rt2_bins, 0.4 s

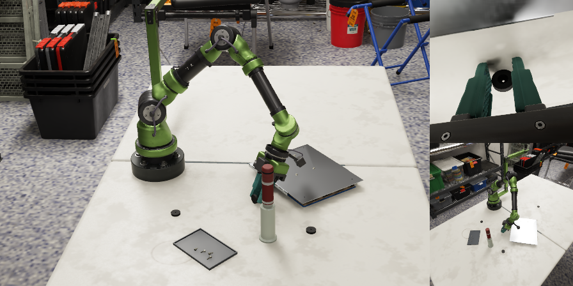R 330 -175 18, -35 -27 -89, 61 -79 0, 27. Camera 422 -1718 1019, -12 87 -47, 99 11 -4

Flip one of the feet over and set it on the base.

0 128 128 135 128 128 128 194
